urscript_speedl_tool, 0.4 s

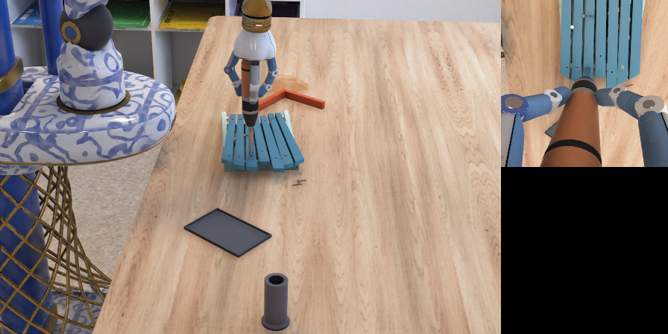R 2 716 1625, -6 100 5, 89 8 -46, 29, tips 0 -25 145, 18 10 144, -17 12 144. Base. Camera 903, 0 48 88, 100 0 0

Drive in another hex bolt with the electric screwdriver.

speedl(in_tool([0.000, 0.000, 0.000, 0.00, 0.00, 0.00]), a=5)
rq_move(230)
set_thumb([0.000, 0.000, 0.000])
set_index([0.000, 0.000, 0.000])
set_middle([0.000, 0.000, 0.000])
set_base([0.000, 0.000, 0.000])
